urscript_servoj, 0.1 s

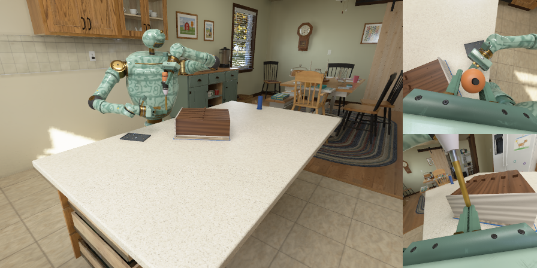R joints 55 36 -59 93 -62 52 -95, 507 -6 881, -1 99 -13, 100 1 0, 2. L joints 111 29 -76 107 119 -90 46, 506 4 1061, 25 -45 -86, -88 -48 0, 35. Torso joints 233. Base. Camera 1854 -268 1240, -88 33 -35, 35 94 0
servoj([0.9623, 0.6229, -1.0233, 1.6179, -1.0855, 0.9122, -1.6613]) # right
rq_move(251) # right
servoj([1.9421, 0.5025, -1.3294, 1.8689, 2.0778, -1.5680, 0.8019]) # left
rq_move(174) # left
set_torso([0.233])
set_base([0.000, 0.000, 0.0000])

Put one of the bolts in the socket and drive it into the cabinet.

servoj([0.9661, 0.6240, -1.0299, 1.6187, -1.0910, 0.9091, -1.6512]) # right
rq_move(218) # right
servoj([1.9464, 0.5027, -1.3287, 1.8671, 2.0860, -1.5719, 0.8021]) # left
rq_move(255) # left
